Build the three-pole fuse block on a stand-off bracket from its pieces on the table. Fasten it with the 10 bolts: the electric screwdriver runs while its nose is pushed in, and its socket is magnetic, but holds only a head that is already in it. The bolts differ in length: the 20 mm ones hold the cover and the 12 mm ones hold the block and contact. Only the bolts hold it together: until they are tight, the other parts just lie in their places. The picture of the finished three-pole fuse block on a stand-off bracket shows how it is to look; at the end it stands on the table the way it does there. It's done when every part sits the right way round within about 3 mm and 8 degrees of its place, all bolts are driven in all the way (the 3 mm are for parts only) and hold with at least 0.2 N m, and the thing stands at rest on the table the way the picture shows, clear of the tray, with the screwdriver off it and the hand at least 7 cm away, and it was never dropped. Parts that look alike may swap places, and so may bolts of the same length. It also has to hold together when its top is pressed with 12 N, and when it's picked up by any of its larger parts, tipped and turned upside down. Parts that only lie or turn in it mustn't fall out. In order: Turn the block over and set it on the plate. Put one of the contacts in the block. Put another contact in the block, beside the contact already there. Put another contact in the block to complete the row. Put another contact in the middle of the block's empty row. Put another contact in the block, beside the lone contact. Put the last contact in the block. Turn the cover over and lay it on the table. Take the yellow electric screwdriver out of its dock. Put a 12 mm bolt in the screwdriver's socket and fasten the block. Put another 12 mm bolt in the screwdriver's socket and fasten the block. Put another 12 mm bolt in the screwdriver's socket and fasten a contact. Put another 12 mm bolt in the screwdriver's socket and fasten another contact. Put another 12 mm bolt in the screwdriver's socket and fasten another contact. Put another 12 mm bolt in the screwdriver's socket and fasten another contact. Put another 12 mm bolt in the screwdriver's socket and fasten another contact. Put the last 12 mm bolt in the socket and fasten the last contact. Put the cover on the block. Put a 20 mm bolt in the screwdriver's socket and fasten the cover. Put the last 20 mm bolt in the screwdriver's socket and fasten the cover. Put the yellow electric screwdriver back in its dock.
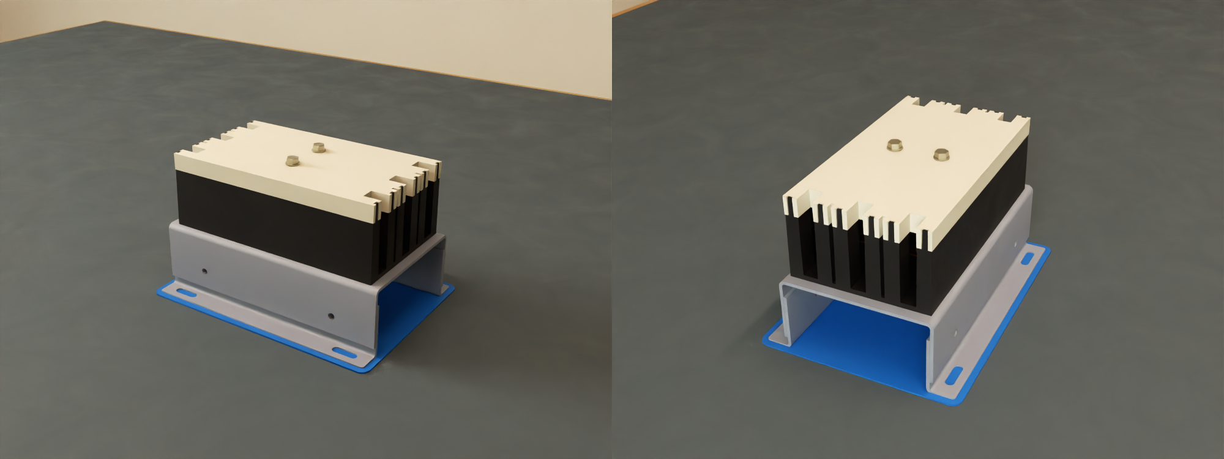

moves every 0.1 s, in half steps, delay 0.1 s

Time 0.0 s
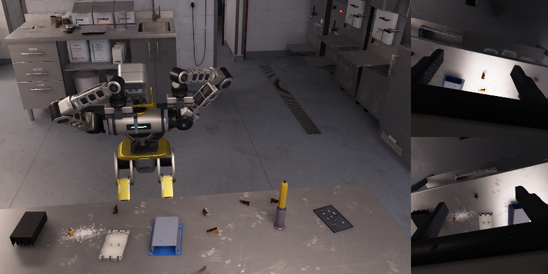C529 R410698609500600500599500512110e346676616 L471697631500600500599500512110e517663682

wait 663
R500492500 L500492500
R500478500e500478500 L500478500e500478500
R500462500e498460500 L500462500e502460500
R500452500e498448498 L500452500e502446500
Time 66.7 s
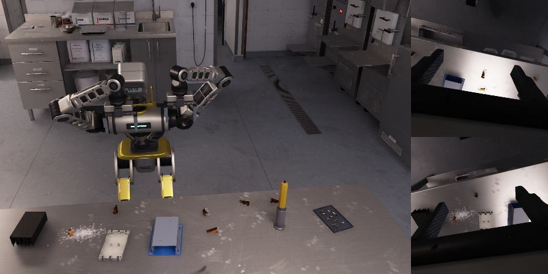C529 R410693609500600500599500512110e346672616 L471692631500600500599500512110e517659682

R500446500e498442498 L500446500e502440500
R500438500e498436498 L500438500e502434498
R500436500e497432495 L500436500e506430499
R500440500e496432491 L500440500e509426498
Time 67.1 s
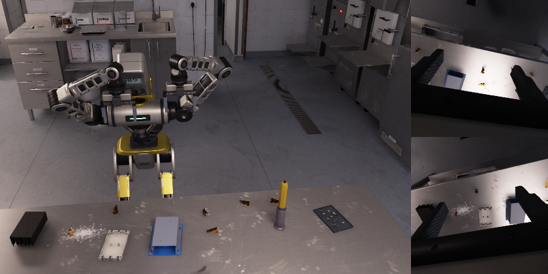C529 R410680608500600500599500512110e347660618 L471679631500600500599500512110e516648682

R500446500e494436487 L500446500e513428498
R500456500e493446484 L500456500e515436497
R500470500e493458482 L500470500e517448497
R500486500e493476484 L500488500e515466497
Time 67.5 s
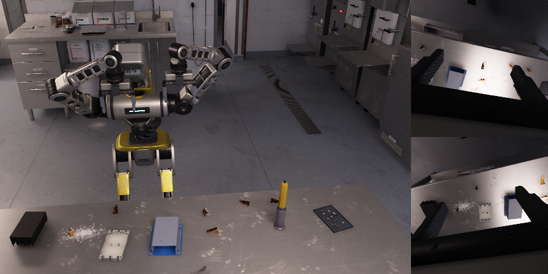C529 R410671609500600500599500512110e347650618 L471669631500600500599500512110e516638682

hold
hold
hold
hold
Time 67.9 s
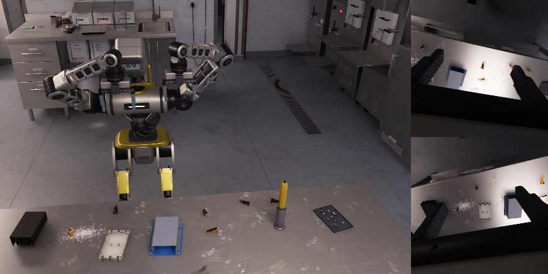C529 R409671608500600500599500512110e346649616 L471669631500600500599500512110e518636682

hold
B500500501
R504500499 L502498502 B500500508
R512500500500496500500 L509498508500496500500 B500500518
R522500500500492500500 L516500515500492500500 B500500530
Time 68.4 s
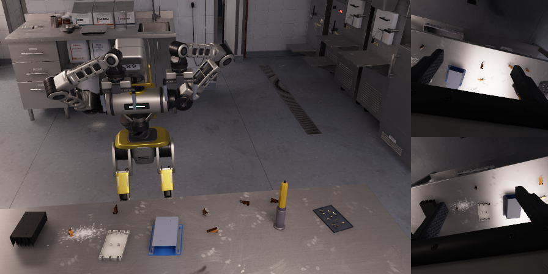C529 R413670608500600500599500516110e349649614 L473669633500600500599500515110e518636685

R528500501500490500500 L521500520500490500500 B500500542
R530500501500490500500 L520500522500490500500 B500500552
R528500503500490500500 L518500522500490500500 B500500560
R526500505500492500500 L514500521500492500500 B500500567
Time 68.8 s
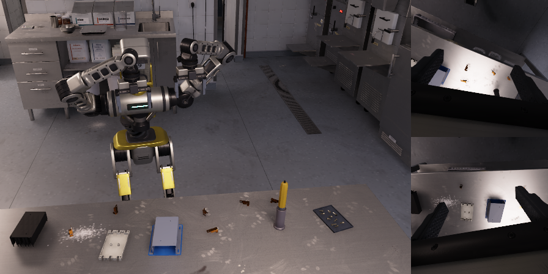C529 R431670610500600500593500537110e367649606 L485669647500600500593500537110e521639705

R521500506500494500500 L511500520500494500500 B500500573
R517500507500494500500 L509500518500494500500 B500500576
R513500506 L506500513 B500500578
R508498503500496500500 L502498509500496500500 B500500579
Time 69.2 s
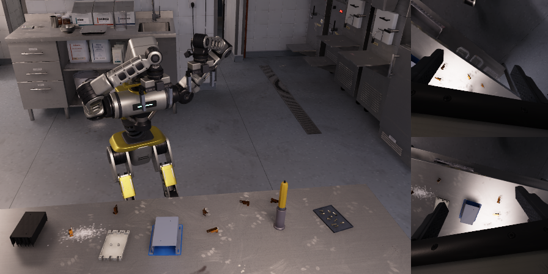C529 R453671618500600500580500560110e392648599 L494669669500600500580500560110e516641732

R504498501 L501498504 B500500578
R500500500 L500500500500500500500 B500500574
R494500497500502500500 L499500494500502500500 B500500568
R491500492500504498500 L498500487500504500500 B500500561
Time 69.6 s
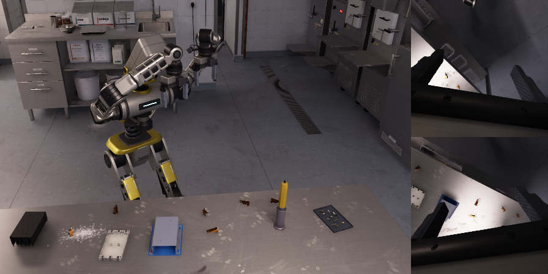C529 R469670629500600500564500577110e413649597 L498669687500600499564501577110e505641754

R488500490500506498500 L499498484500506500500 B500500553
R484500487500508500500 L499500482502506500500 B500500544
R483500483500508500500 L498500477502508500500 B500500533
R481500480500508500500 L499500471500510500500 B500500522
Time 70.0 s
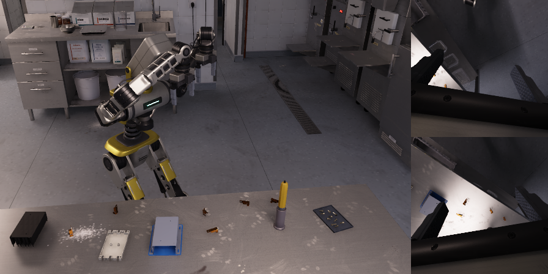C529 R474670634500600500557500582110e424649595 L498669695499600500557500582110e497639763

R480500478500510500500e475496483 L500500469500510498500 B500500510
R480500478500510500500 L500500469500510498500
R481500482500508500500 L499500473500508500500
R488500490500506500500 L499500484
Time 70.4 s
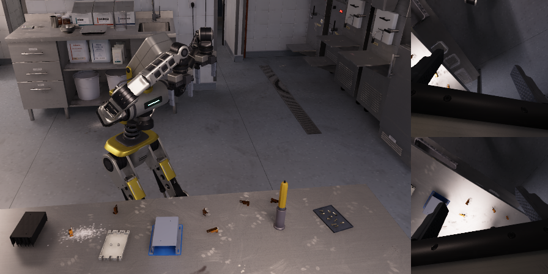C529 R472670631501600500561499579110e421648593 L498669691500600500561500579110e496636760

R495500495 L501500494498502500500
hold
R498500500 L500500500
hold
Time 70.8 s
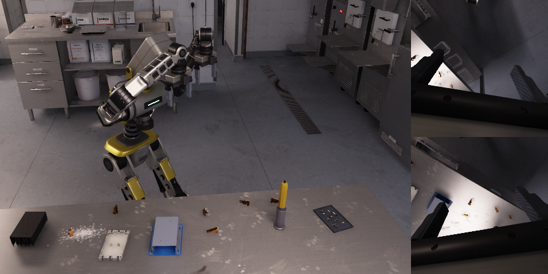C529 R470670630500600500562499578110e420649591 L498669689500600499562500578110e496636759

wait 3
B501500500
B510500500
B524500499
B540500499
L505502495 B551500499
